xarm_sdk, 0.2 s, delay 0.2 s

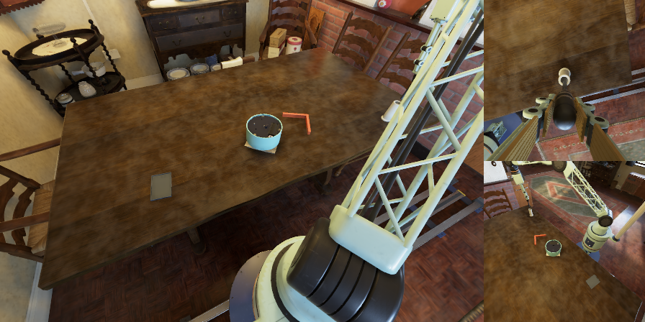R 472 -839 270, -17 6 -98, -39 -92 1, 36. Base. Camera 49 179 670, 56 -25 -79, -41 -91 0
arm.set_servo_cartesian([471.8, -838.8, 270.3, 179.3, 10.7, -23.4])
arm.set_gripper_position(173)
base.move(0.0, 0.0, 0.0)

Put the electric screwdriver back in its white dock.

arm.set_servo_cartesian([472.4, -839.0, 264.3, 179.3, 10.7, -23.3])
arm.set_gripper_position(128)
base.move(0.0, 0.1, 0.0)
